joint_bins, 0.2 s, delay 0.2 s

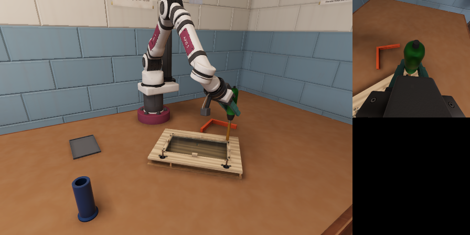R joints 6 42 93 -106 -85 71, 409 132 158, -13 73 -67, 98 17 0, 31. Camera 873 -397 426, -78 48 -40, 52 86 2

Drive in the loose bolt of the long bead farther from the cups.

128 129 128 128 129 127 0
